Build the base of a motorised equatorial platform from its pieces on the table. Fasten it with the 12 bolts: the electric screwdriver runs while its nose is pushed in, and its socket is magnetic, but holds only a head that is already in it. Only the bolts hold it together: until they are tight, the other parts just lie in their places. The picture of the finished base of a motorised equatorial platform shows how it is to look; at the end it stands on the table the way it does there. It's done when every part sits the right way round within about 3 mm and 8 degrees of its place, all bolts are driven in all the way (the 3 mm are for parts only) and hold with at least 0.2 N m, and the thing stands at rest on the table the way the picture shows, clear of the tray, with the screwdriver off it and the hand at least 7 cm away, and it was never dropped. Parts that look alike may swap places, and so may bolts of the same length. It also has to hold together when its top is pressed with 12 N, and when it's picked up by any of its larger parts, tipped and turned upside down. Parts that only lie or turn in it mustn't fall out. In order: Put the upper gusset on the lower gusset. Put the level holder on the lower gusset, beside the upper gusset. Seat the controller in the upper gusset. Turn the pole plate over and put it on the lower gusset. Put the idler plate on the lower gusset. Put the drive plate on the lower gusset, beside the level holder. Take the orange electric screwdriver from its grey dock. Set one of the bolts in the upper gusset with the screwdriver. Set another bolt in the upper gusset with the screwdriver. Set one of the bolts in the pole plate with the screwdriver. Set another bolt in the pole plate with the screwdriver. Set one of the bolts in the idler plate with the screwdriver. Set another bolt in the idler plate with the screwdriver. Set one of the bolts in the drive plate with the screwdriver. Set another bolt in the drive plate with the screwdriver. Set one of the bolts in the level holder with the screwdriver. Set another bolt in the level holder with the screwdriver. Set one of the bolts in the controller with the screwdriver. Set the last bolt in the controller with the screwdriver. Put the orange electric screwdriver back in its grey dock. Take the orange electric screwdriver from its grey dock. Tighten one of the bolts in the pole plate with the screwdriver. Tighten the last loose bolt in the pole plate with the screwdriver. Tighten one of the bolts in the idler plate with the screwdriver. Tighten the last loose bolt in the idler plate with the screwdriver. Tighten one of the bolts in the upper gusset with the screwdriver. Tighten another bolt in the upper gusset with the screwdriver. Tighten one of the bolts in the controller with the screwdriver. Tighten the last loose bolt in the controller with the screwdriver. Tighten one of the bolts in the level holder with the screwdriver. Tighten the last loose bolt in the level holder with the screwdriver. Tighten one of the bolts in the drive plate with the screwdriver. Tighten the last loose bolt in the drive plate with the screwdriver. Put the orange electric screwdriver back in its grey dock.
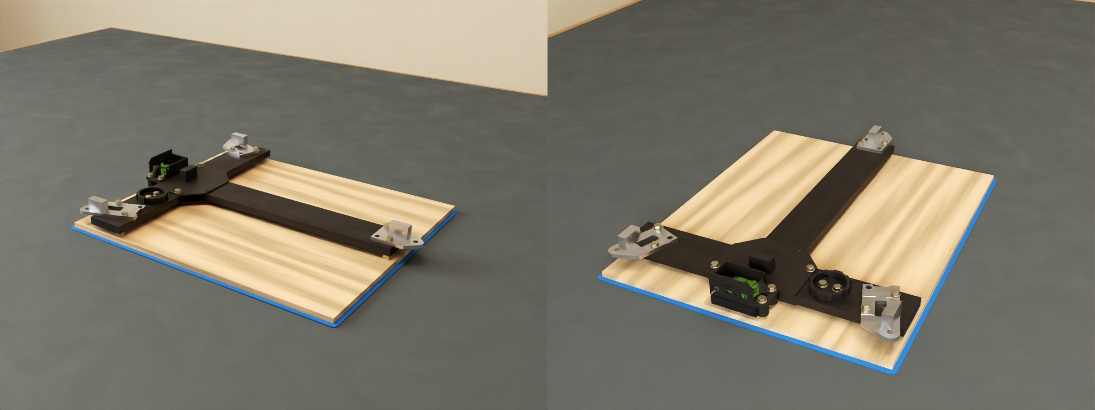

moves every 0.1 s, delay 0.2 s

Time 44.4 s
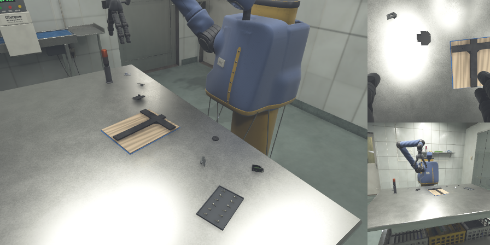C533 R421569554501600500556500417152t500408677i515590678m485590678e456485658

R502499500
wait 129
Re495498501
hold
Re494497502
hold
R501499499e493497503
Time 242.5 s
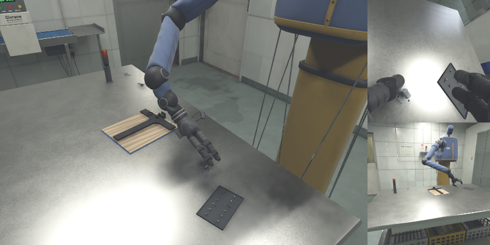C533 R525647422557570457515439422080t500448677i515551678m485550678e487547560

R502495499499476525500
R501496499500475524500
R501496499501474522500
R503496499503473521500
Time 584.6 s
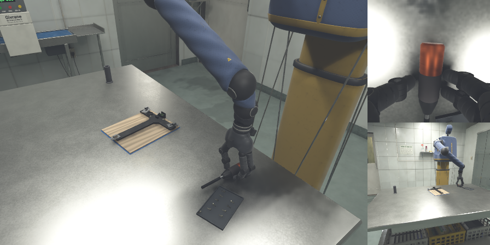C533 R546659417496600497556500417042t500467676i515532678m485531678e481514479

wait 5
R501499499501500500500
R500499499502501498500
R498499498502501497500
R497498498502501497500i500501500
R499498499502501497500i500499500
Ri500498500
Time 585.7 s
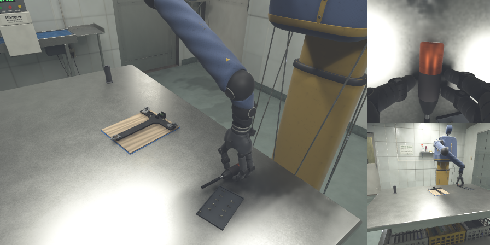C533 R546659417498600499555500417043t500467676i515534679m485531678e480514480

hold
Ri500498499
hold
Ri500499500
hold
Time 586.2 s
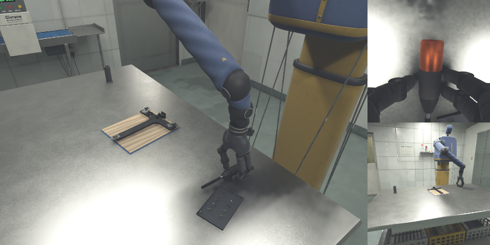C533 R545659417501600501554500416042t500467676i515532678m485531678e480514481

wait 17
R502500499
Rt500505500i500494500m500495500
hold
R502499500i500494500m500495500
Rt500504500i500494500m500494500
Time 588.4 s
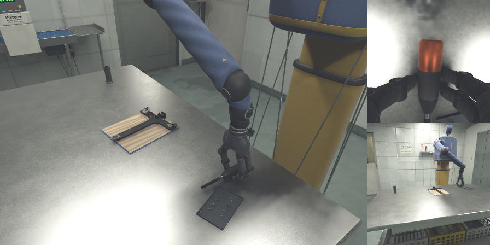C533 R546659417501600501554500416035t500471676i515528678m485528678e480514480

Rt500502499i500497499m500497499
Rt500510497i500492497m500492497
Rt500518493i500486495m500486495
Rt500521492i500484494m500484494
Rt500521492i500484495m500484495
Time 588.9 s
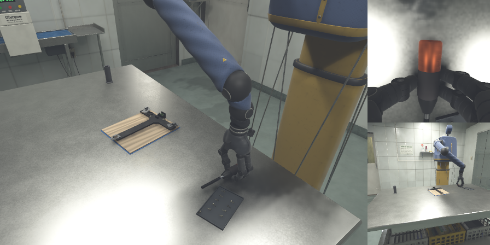C533 R546659416501600501554500416031t500472676i515526678m485526678e480514480

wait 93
Rt500521492
hold
hold
hold
hold
hold
hold
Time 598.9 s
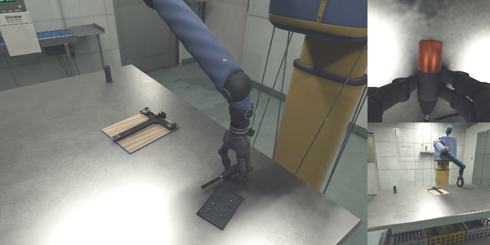C533 R546659417501600501554500416029t500473676i515525678m485525678e480514480

hold
hold
hold
hold
hold
hold
hold
hold
hold
hold
hold
hold
hold
Rm500485495
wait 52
Rm500485496
hold
hold
hold
hold
hold
hold
hold
hold
hold
hold
hold
hold
Rm500484495
hold
hold
hold
hold
hold
hold
hold
hold
hold
hold
hold
hold
R501497500
R501495500
